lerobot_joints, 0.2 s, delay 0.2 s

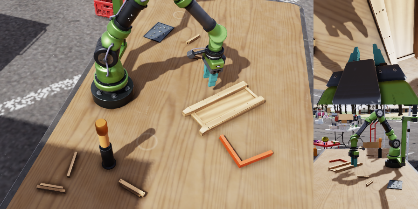R joints -12 26 9 112 -19 49 -18, 372 127 55, 1 0 -100, 49 -87 1, 42. Camera 374 -795 888, -16 65 -74, 97 24 1
{"j1.pos": -11.8, "j2.pos": 26.2, "j3.pos": 8.6, "j4.pos": 111.6, "j5.pos": -18.9, "j6.pos": 48.8, "j7.pos": -17.9, "grip.pos": 44}

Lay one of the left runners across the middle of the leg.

{"j1.pos": -28.3, "j2.pos": 27.5, "j3.pos": 5.4, "j4.pos": 109.2, "j5.pos": -17.1, "j6.pos": 50.2, "j7.pos": 14.0, "grip.pos": 44}
